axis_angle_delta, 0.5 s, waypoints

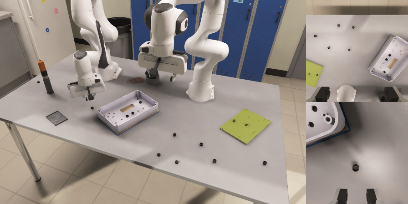R 446 -226 88, -1 0 -100, 69 -72 0, 28. L 543 260 388, 0 0 -100, 0 -100 0, 80. Camera 1345 541 880, -75 -30 -59, -37 93 -1

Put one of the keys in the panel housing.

right position: -0.6 0.1 -3.5; rotation: 0.44 -0.48 0.76 0.3
left position: 0.0 0.0 0.0
